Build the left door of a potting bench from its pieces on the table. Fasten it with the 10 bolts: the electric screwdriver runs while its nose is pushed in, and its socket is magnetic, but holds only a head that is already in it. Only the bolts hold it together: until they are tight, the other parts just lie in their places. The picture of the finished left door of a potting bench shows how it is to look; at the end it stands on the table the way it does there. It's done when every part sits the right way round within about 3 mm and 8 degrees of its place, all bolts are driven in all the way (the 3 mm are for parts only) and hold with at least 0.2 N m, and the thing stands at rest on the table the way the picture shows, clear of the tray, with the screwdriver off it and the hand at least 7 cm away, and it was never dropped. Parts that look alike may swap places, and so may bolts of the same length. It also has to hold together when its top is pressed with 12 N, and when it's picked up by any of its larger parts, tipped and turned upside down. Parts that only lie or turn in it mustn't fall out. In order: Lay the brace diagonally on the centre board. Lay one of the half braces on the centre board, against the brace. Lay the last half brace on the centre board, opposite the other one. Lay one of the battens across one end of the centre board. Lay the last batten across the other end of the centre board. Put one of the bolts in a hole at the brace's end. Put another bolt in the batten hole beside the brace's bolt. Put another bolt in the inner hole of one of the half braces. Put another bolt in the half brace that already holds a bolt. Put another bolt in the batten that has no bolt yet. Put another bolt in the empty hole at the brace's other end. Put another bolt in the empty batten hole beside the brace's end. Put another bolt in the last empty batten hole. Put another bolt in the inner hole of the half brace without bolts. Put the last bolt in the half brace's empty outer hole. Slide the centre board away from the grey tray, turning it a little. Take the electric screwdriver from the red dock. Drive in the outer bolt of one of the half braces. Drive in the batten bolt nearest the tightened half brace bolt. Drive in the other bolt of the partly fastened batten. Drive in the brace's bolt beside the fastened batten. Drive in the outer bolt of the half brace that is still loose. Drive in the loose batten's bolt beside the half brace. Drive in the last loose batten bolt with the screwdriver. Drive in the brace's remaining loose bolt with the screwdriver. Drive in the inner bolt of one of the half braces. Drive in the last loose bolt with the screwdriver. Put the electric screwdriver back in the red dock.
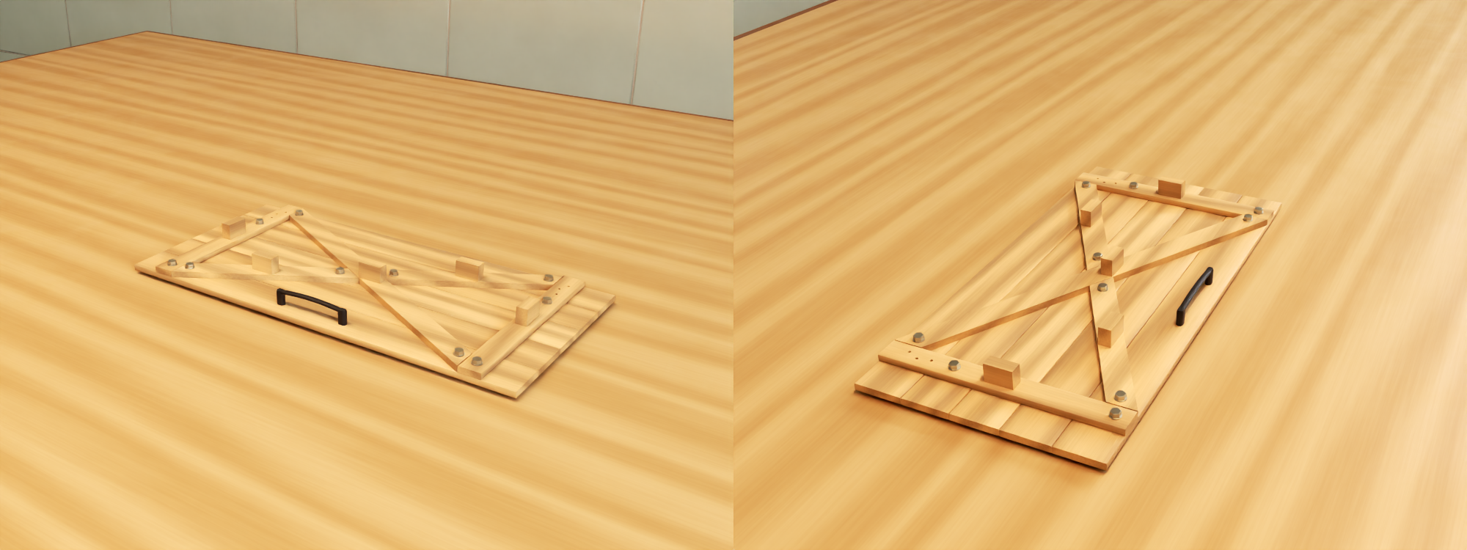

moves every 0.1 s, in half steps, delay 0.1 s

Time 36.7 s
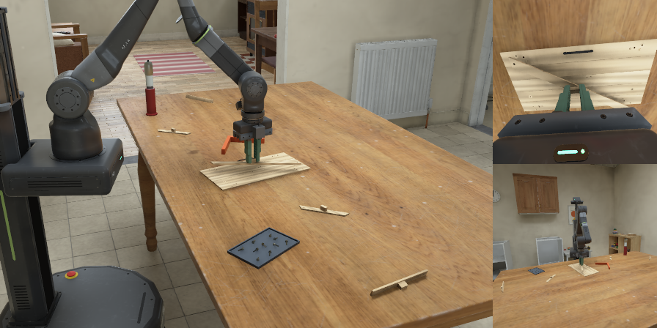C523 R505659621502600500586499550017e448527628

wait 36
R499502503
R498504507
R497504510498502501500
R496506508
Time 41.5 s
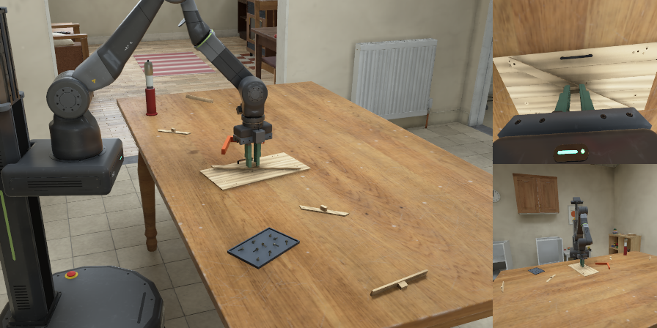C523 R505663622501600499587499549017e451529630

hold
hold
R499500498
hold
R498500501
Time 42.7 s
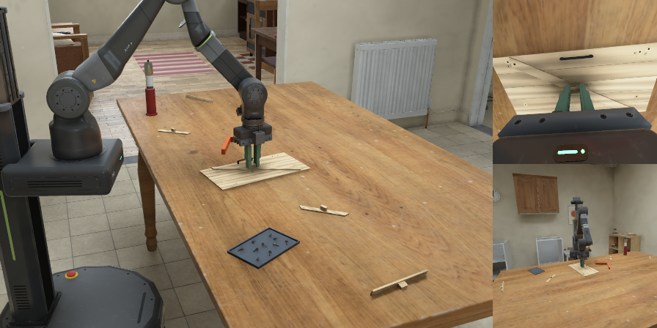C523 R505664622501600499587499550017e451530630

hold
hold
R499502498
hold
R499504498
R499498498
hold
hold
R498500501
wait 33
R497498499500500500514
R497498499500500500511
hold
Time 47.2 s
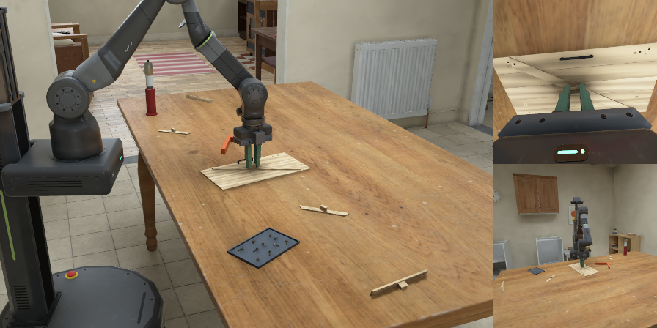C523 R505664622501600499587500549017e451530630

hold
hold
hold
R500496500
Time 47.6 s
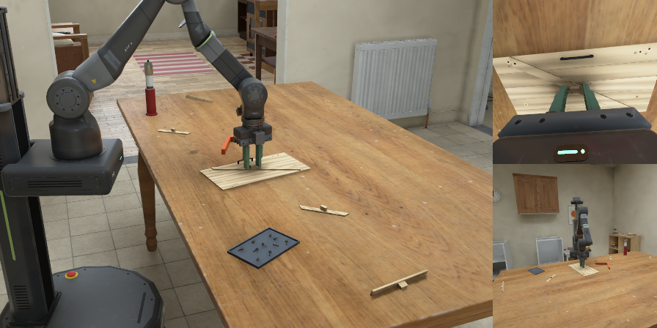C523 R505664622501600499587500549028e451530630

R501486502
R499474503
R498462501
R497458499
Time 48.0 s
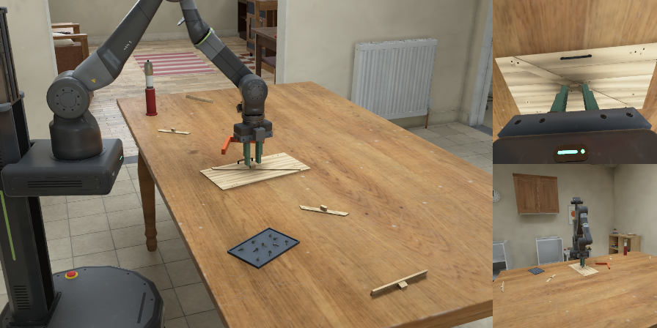C523 R505660623501600499587500549028e450528630

R497464499
R496476499
R498488501
R498496501
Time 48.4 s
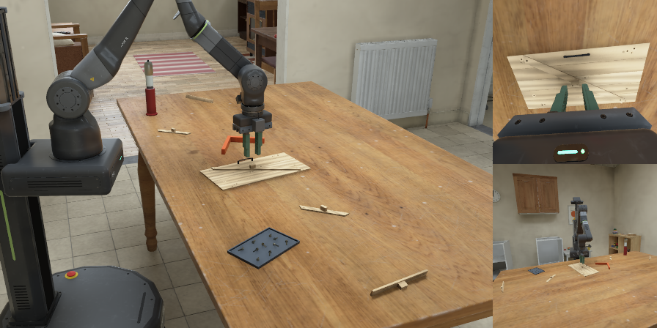C523 R505654622501600499587500549028e445524629

hold
hold
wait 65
B502495500
B505482500
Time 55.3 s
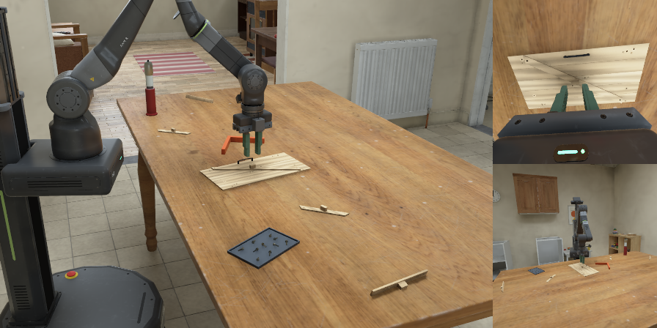C523 R505654623501600499587500549028e445524629

B510467500
B513457500
B514454499
B512460499
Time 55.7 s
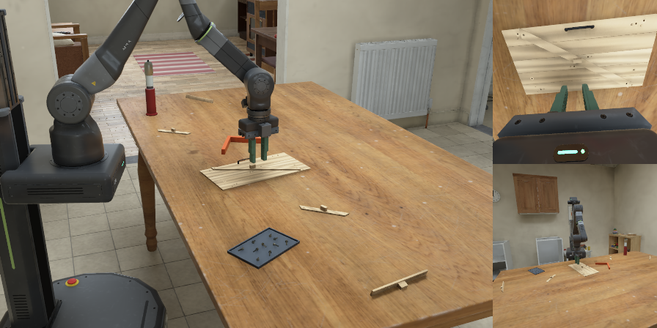C523 R510654608501600499587500549028e450524618

B508474500
hold
hold
hold
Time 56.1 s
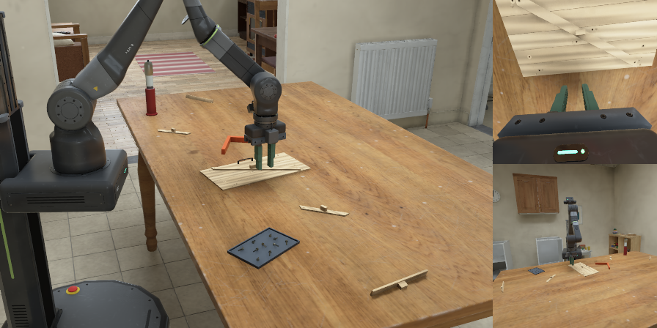C523 R514654599501600499587499549028e454524606

hold
hold
hold
hold
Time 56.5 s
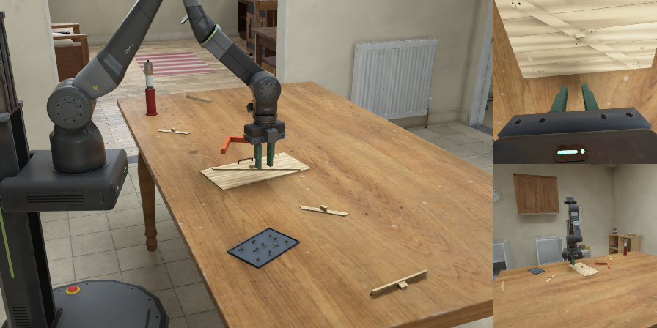C523 R513654599501600499587500549028e454524606

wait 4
R498498501500500500512
R501492497500502500500
R504486494500506500500
R517480482500516500500
R529476467499528498500
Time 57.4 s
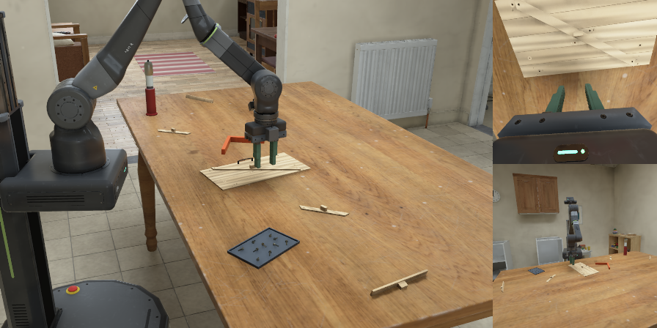C523 R514652598501600499589500546040e453524606

R542476450499544498500
R553480438500558500500
R560488429500564500500
R564494427499566498500
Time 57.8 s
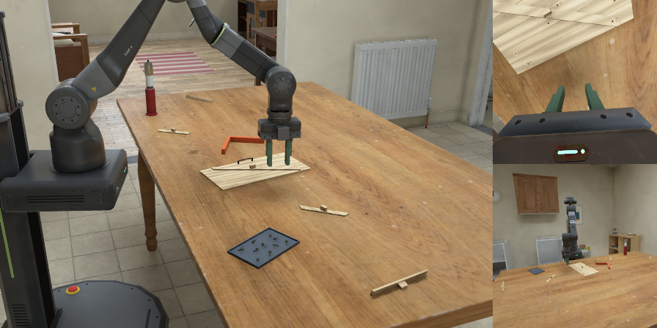C523 R525647587501600499599499512040e456526600

R566496427499568498500
R566496427499568498500
R564496427499568498500
R560496429499566498500
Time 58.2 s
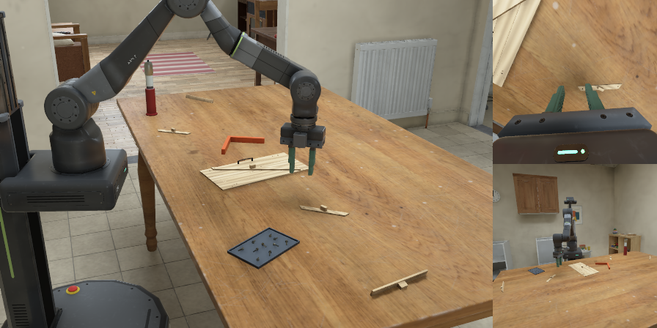C523 R539647571501600499593499463040e464534592

R555504437499560498500
R544512449499550498500
R531524466499534498500
R519532481499518498500
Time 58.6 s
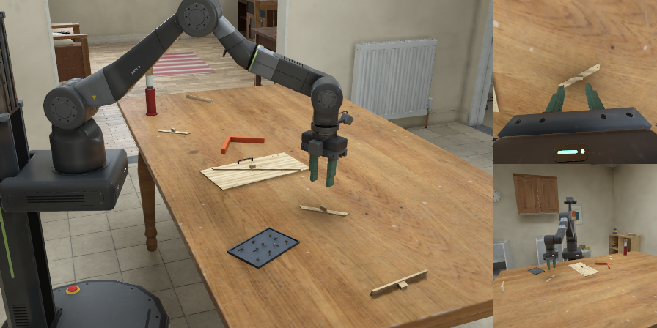C523 R550648558501600499570498428040e471544585

R508530493500508500500
R501518497
R497508499
hold
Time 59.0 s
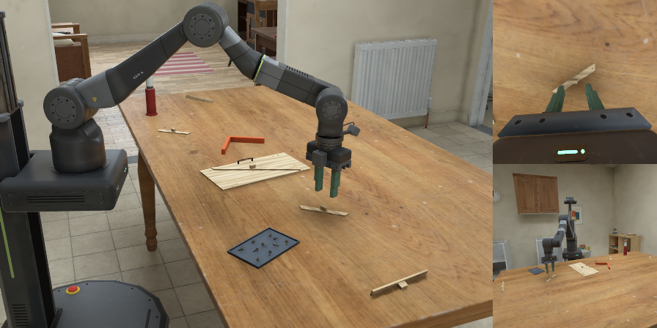C523 R552654556501600499566499425040e475550583

hold
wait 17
R498502501499500498491
R497506503
R497514503
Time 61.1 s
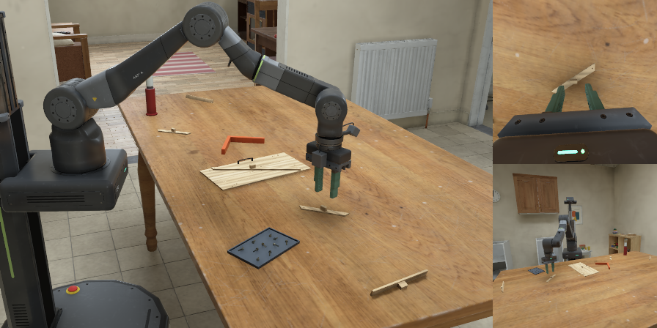C523 R552654556501600499566498425040e475550583

R496524501500502500500
R496532499
R494534500
R496530501
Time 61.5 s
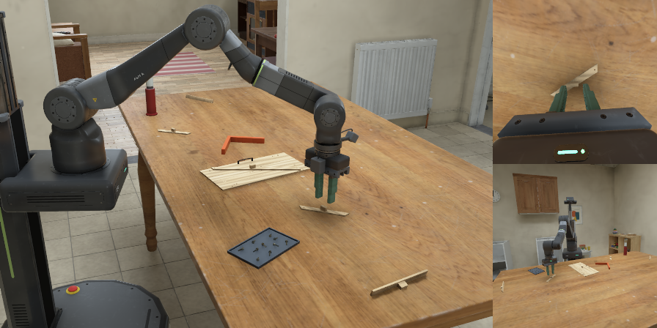C523 R551659557501600499565498424031e476552583

R497520503
R497512503
R496508501
R498506501
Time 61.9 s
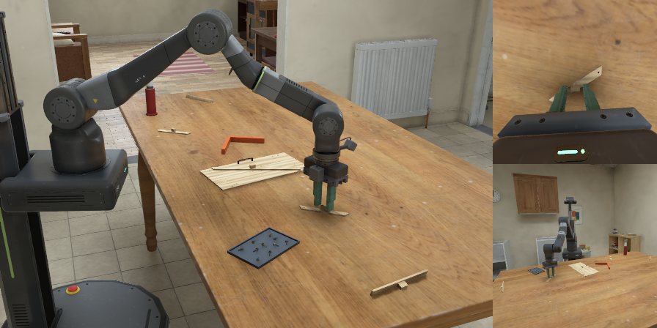C523 R551665557501600499565498424031e477554583

R497504499
hold
hold
R498498501500500500479
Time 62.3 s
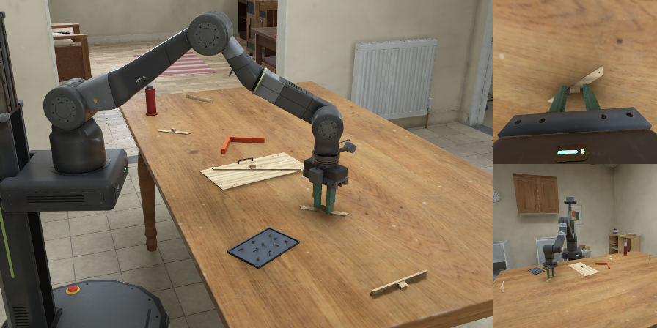C523 R551666557501600499565498424031e478555583

hold
hold
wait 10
R498496501
R496486501
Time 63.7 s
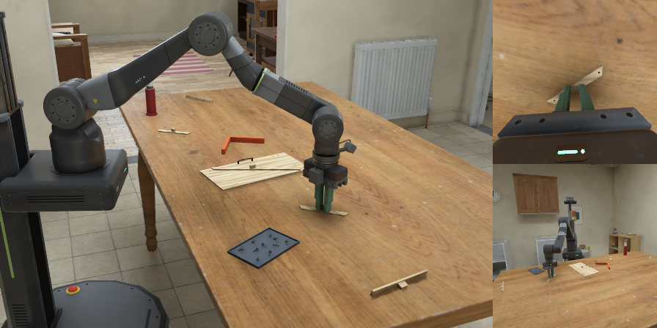C523 R551666557501600499565498424017e478555583

R497472503
R497454510500498500500
R494444519500492500500
R486446539500482500500
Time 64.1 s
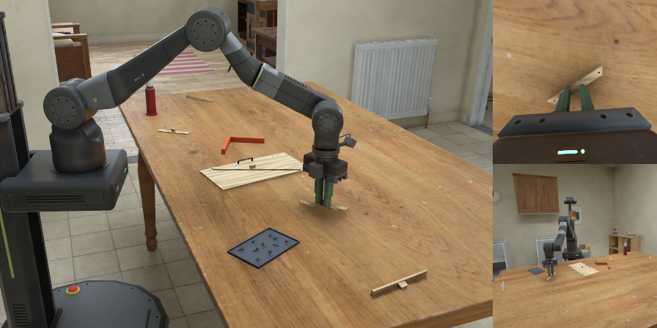C523 R551661557501600499565498424017e476552583

R476460561500472500500
R468476579500464500500
R460486588500458500500
R459492590501456502500
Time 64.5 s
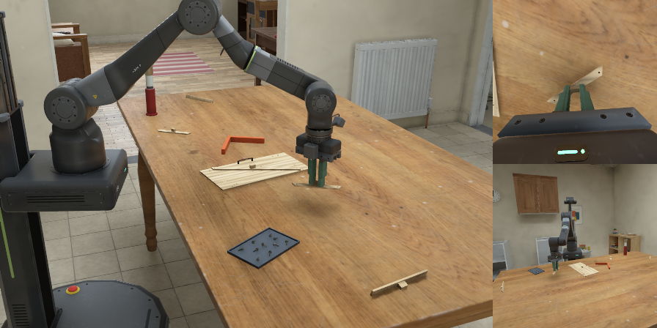C523 R546652569502600499579498438017e471542590

R458494593501454502500
R460492594503454501500
R458490595502454499500
R458492595500454500500
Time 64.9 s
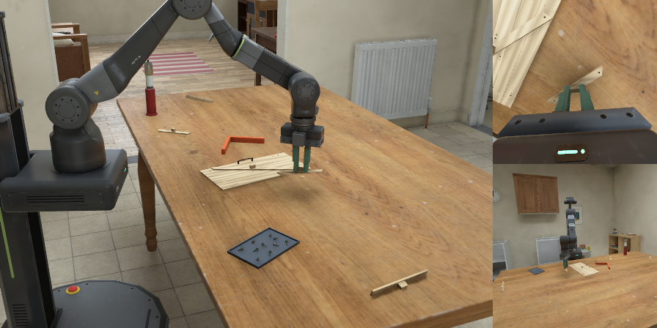C523 R538651589502600499595498468017e465535600

R458496595500454500500
R456496593501456502500
R455496591501456502500
R454496589501454502500
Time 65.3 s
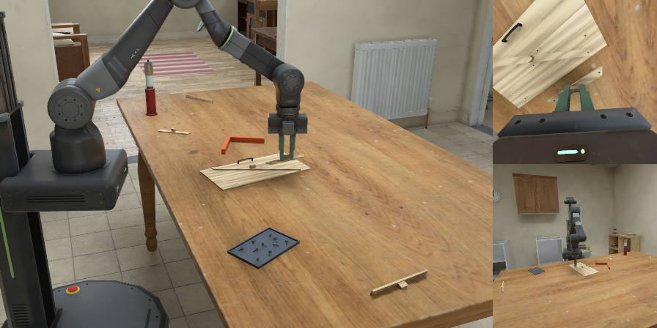C523 R529650609502600499600498502017e459530611

R456496589500454500500
R463498589502458499500
R467506583502462499500
R475518563501470502500
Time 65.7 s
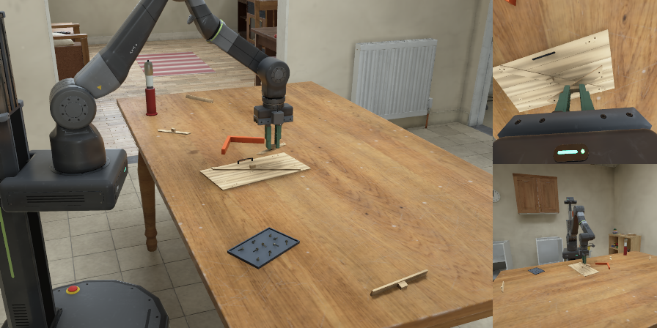C523 R520650629502600500594499535017e453527621

R484530539501480502500
R493536517
R497532503
R497522499500500500500
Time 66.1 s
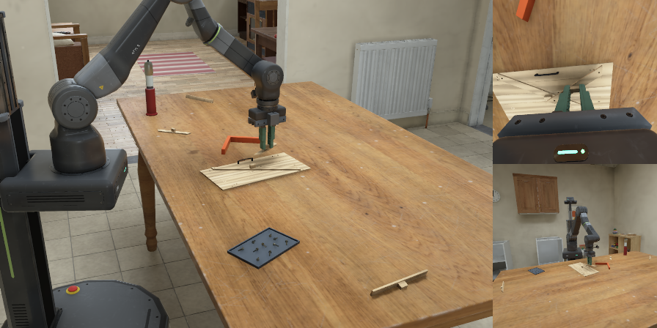C523 R516655639501600500587499549017e453530627

R499512498
R500504500
hold
R497498499
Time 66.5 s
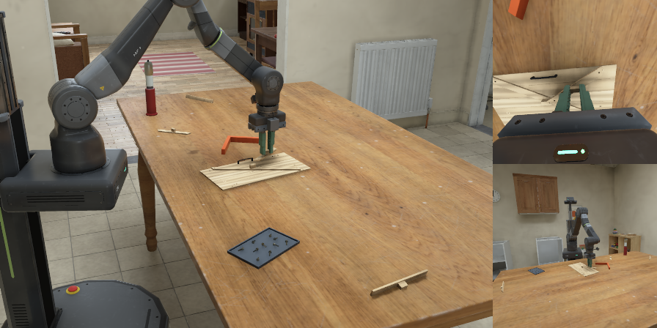C523 R516659639501600500587499549017e455532628

hold
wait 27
R501502496499498498500
R501504491
R499506492
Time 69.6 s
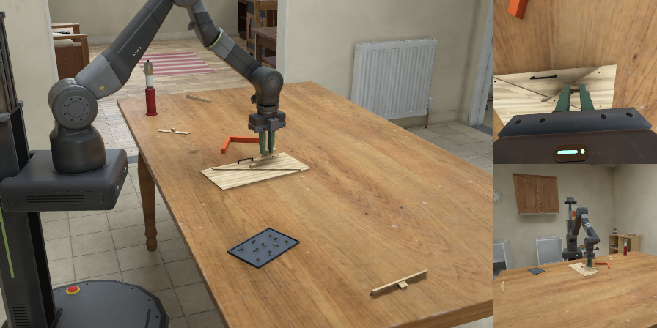C523 R517659639501600500587499550017e455532628

R499508496
R499510498
R499510498
R499506498
